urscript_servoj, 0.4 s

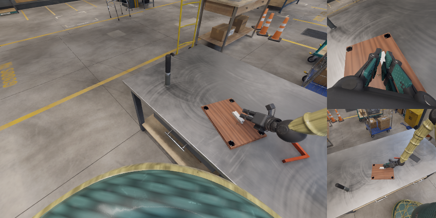R joints 142 35 -11 133 -40 40 11, 646 -345 86, 76 29 -59, 4 -92 -39, 12. Torso joints 579. Camera 126 14 663, 63 12 -77, 19 -98 0
servoj([2.4773, 0.6054, -0.1917, 2.3235, -0.7046, 0.7057, 0.1985])
rq_move(227)
set_torso([0.579])

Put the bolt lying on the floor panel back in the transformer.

servoj([2.3464, 0.5195, -0.0681, 2.4398, -0.1946, 1.1492, 0.1183])
